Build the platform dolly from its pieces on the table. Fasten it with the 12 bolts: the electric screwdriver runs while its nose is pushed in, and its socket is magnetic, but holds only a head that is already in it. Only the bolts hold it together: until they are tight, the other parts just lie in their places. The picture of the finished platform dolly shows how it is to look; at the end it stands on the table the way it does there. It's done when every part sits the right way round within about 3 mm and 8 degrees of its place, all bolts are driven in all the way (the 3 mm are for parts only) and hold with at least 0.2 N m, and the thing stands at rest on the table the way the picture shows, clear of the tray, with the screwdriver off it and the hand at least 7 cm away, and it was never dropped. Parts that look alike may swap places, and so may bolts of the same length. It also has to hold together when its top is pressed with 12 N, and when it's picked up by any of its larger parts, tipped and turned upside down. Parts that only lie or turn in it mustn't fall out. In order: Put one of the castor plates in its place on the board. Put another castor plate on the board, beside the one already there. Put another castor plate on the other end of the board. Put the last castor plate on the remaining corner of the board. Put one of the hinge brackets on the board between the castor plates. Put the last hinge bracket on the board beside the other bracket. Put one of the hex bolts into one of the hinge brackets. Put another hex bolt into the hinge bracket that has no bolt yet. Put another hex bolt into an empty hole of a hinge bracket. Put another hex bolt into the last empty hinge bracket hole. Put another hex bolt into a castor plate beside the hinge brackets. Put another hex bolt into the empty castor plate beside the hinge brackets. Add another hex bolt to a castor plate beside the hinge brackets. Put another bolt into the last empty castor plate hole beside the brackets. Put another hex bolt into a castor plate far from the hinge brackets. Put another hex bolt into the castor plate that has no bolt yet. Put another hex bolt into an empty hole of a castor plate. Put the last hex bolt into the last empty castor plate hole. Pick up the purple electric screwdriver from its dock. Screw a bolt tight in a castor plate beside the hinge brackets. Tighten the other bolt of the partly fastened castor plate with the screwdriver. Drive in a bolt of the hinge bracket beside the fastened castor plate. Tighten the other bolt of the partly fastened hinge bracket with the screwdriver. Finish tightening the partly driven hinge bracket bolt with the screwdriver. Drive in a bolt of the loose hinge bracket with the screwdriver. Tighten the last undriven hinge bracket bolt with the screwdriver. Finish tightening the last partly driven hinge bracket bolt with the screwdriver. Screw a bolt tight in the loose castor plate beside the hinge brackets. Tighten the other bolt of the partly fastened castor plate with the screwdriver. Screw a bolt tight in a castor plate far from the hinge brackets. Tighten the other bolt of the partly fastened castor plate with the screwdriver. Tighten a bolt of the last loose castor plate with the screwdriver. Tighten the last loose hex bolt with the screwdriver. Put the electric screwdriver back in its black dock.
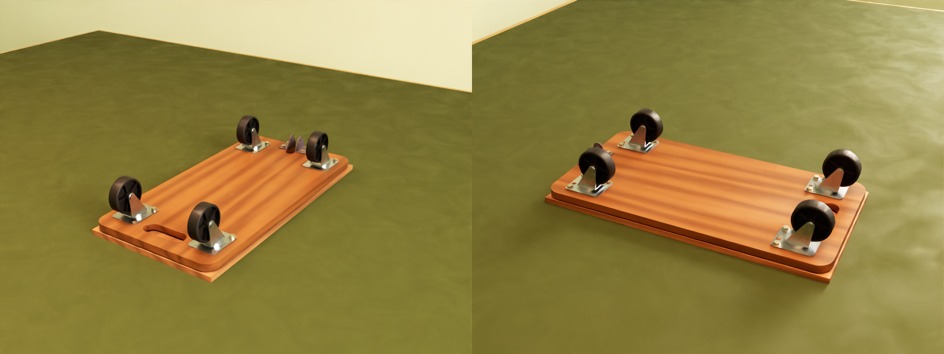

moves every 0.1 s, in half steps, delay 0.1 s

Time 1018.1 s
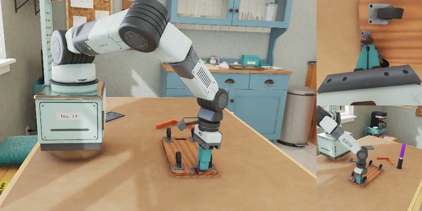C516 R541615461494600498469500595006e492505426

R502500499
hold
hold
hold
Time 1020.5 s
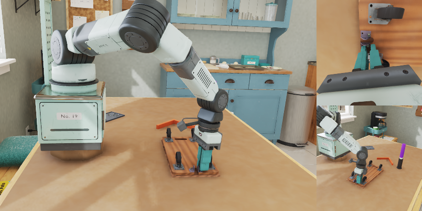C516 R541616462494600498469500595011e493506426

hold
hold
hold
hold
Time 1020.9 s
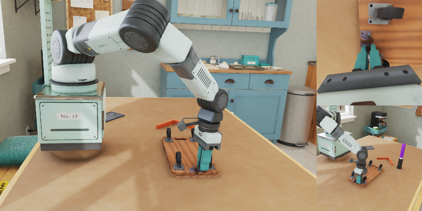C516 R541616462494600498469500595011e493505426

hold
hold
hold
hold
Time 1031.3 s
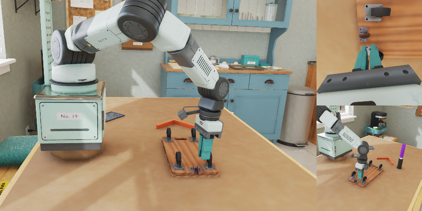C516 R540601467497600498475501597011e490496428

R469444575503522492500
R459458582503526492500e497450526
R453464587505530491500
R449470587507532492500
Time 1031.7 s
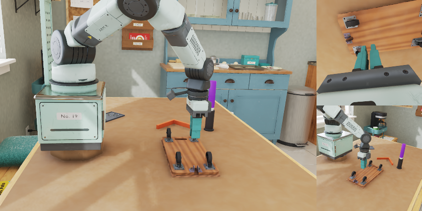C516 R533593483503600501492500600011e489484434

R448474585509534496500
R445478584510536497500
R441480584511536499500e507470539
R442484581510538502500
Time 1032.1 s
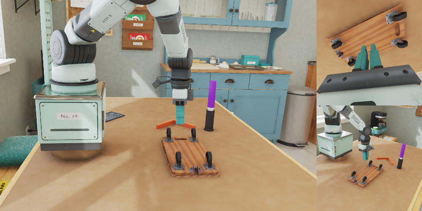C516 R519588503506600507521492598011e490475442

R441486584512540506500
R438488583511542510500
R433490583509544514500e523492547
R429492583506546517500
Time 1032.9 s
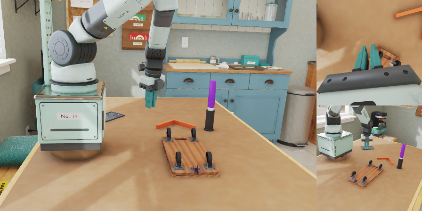C516 R492584536490599512576500565011e501471469

R422502578481552529500
R424506577472550529500
R430510576466548525500e534542617
R430514576459544522500
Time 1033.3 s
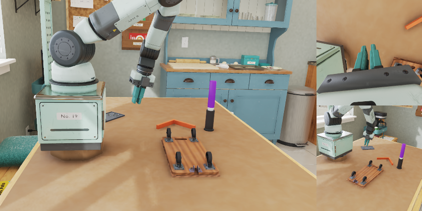C516 R476586552473596499591526531011e509477492

R428516572453542518500
R429518570450538511500
R431524569447534505500
R430528567447528501500
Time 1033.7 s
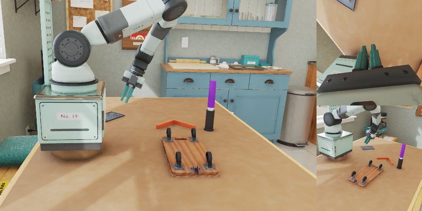C516 R461590567460588475592539492011e508487523

R433528563446524495500
R432530562446522490500
R430532558447520486500e436584622
R433540554450514484500e440608602
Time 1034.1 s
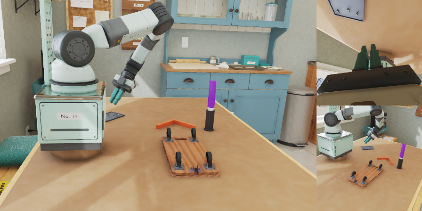C516 R444597582459573446590521461011e497503551

R439550549456510481500e434612589
R450554539464508484500e435600571
R466548527476504487500e452580543
R481534516488502493500
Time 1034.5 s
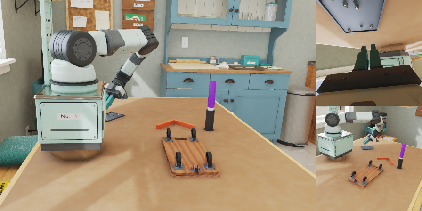C516 R436606589463563432589502454011e484524566

hold
hold
hold
R500500500
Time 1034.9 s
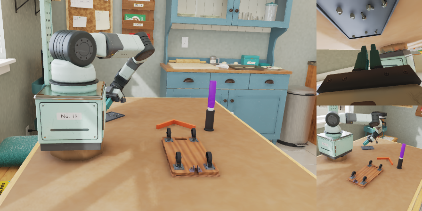C516 R435608589463562431589500453011e482526567

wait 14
R500504500
R501512502
R501520502
R501528502
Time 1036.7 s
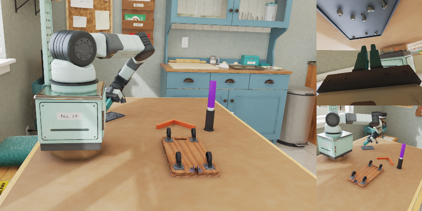C516 R435610590463562431589500453011e482528568

R501530502
R500522500
R498514501
R499508503
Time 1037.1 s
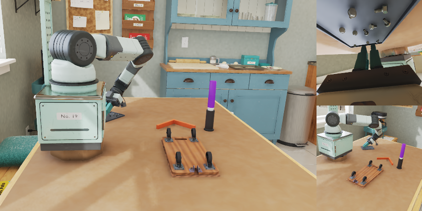C516 R435615590463562431589500453011e481532568

R500506500
hold
R500502500
R500502500
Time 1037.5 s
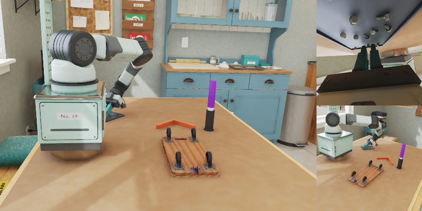C516 R435616590463562431589500453011e480532568

R500502500500500500489
hold
hold
hold
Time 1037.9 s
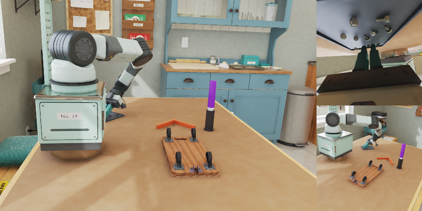C516 R435616590463562431588500453006e480533568

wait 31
R500498500
R502486499
R509470500504502500500
R533458500513506500500
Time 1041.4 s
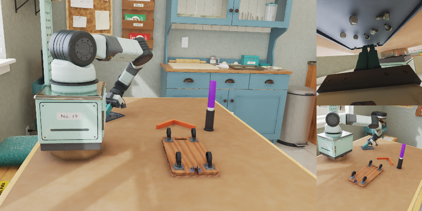C516 R435614590463563431588501453006e482530567

R562454499525512501500
R584462495536516501500
R591472490539516499500
R593478486540516496500
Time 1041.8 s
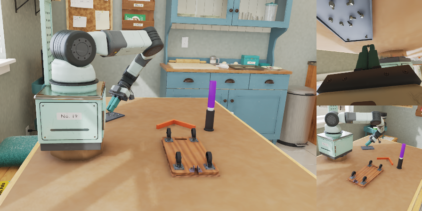C516 R449606589458575449584511447006e499515553

R597482484539516494500
R601486480538516491500e561452391
R601486474534514488500
R598486464532512487500
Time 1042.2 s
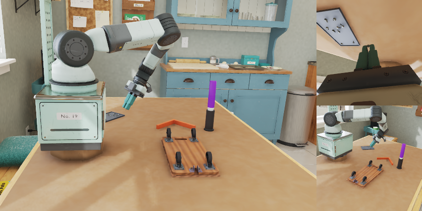C516 R472602585459589480578523442006e511504530

R599488452531514485500
R595492443527512483500
R590494439524512482500
R586494439520512482500
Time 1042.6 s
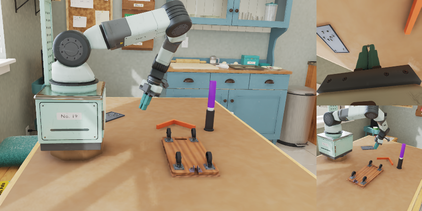C516 R490600575468595500576526441006e516495507

R587492436519512480500
R579494433515510480500
R578496422513510481500
R569498418510510480500
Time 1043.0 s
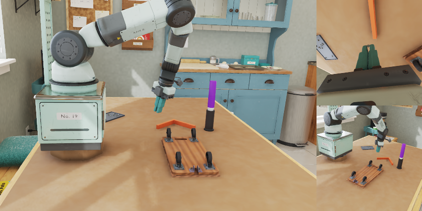C516 R510599559484597516575523437006e514487489

R565500413508510480500
R560502409505510482500
R556502409501510484500e477476442
R550500405498510483500
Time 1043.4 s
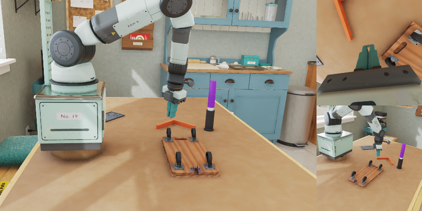C516 R521599542497598521573516434006e509480475

R543496404498510486500
R537496398497508488500
R536496390495508489500
R529498390493508490500
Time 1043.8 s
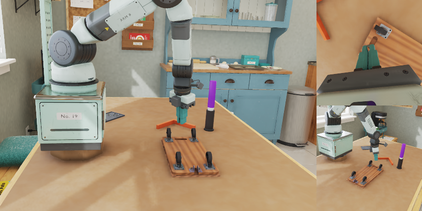C516 R530598521508598519570508429006e503475465

R523500387492510493500
R514502396494510496500e470496446
R511504397492508497500
R504508394491508500500
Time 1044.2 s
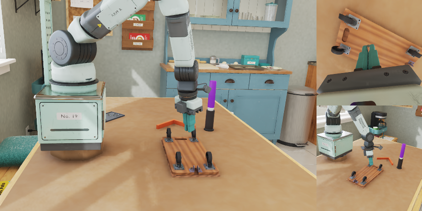C516 R535598498514598514565502424006e496473454

R496510391492508502500
R492514391493508503500
R489520390494508505500
R482526393495508507500
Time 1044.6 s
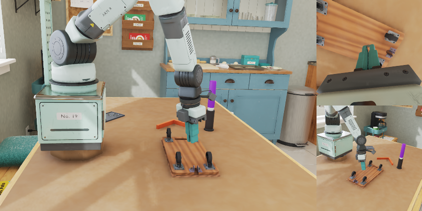C516 R534602471512599507560498420006e490475442

R476528403495508509500
R476532423495506509500
R479532448497504508500
R488520475
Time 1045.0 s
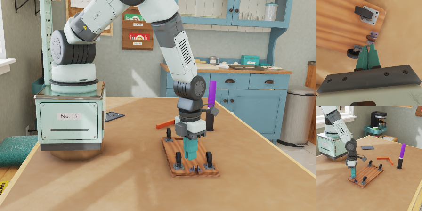C516 R529607456507600504556499417006e486481433

hold
hold
R500500500
hold
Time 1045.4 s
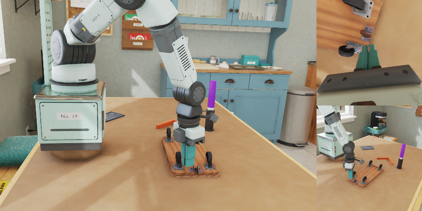C516 R528609454506600503556499417006e486481432

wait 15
R501504502
R504514505
R505520506
R505520506
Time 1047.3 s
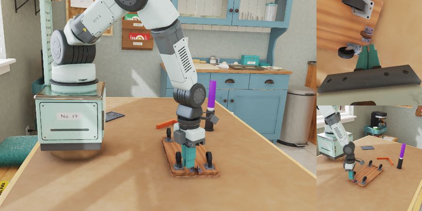C516 R529611455506600503556499417006e488483433

R504518505
R504512503
R503508501
R502506499
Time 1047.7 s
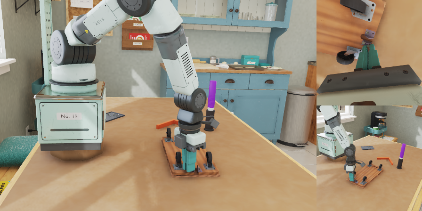C516 R530614455506600503556499417006e490485433

hold
R500502500
R500502500
hold
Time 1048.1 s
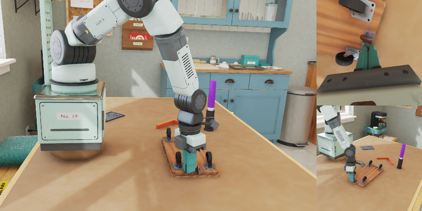C516 R530615455506600503556499417006e490486433

hold
hold
hold
R500502500
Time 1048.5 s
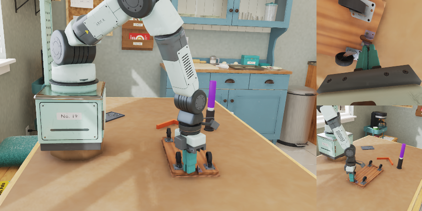C516 R530615455506600503556499417006e490486433

hold
R500502500
hold
hold
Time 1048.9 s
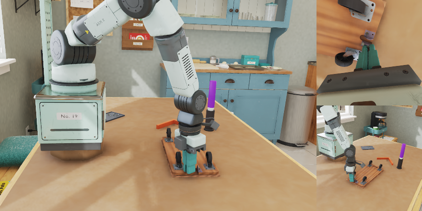C516 R530615455506600503556499417006e490486433

hold
hold
hold
hold
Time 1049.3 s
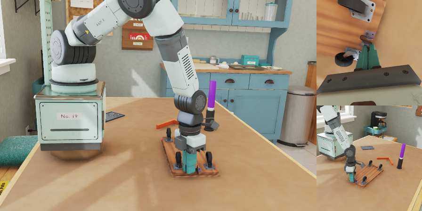C516 R530615455506600503556499417006e490486433

hold
hold
R502500499
R502502499
R500504500500500500515e497506493
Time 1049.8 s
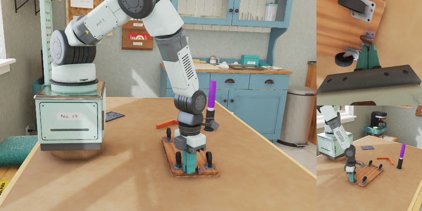C516 R530615455506600503556499417006e490486433

R498502501500500500505
hold
R500502500
hold
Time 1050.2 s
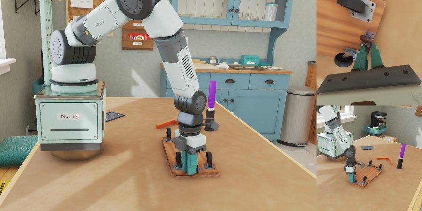C516 R530616455506600503556499417011e490487433

hold
hold
hold
hold
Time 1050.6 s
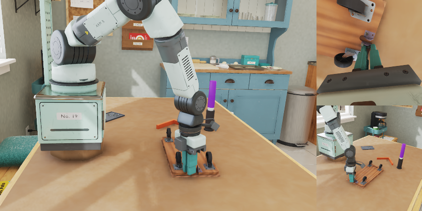C516 R530616455506600503556499417011e490487433

hold
hold
hold
hold
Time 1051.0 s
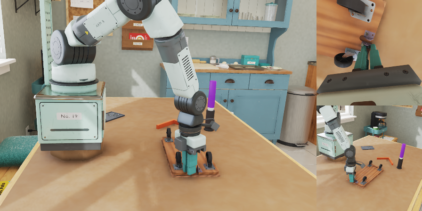C516 R530616455506600503556499417011e490487433

hold
hold
hold
hold
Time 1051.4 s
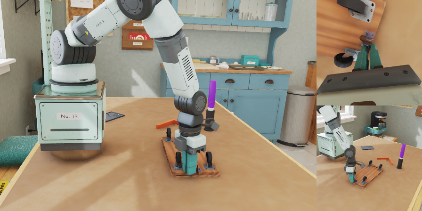C516 R530616455506600503556499417011e490487433

hold
hold
hold
hold
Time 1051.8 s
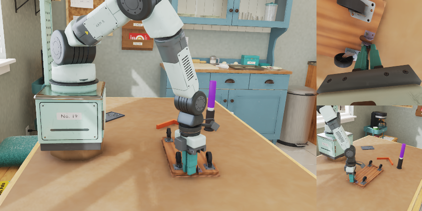C516 R530616455506600503556499417011e490487433

hold
hold
hold
hold
hold
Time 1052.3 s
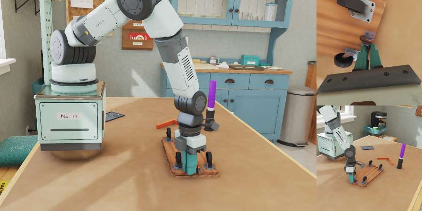C516 R530616455506600503556499417011e490487433

hold
hold
hold
hold
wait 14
